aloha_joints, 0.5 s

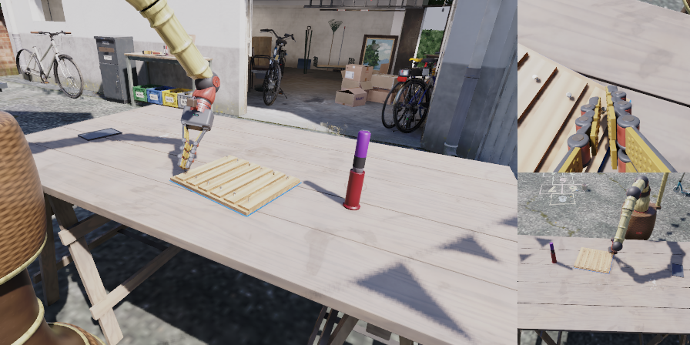R joints 23 50 29 63 -21 72 -30, 496 -296 55, -61 -11 -78, -30 95 10, 6. Torso joints 260. Base. Camera -214 -897 437, 82 40 -41, 45 -89 4
[0.397, 0.867, 0.512, 1.105, -0.365, 1.262, -0.520, 0.05, 0.260, 0.000, 0.000, 0.000]

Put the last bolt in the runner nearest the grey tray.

[0.399, 0.880, 0.512, 1.097, -0.367, 1.257, -0.519, 0.02, 0.260, 0.000, 0.000, 0.000]
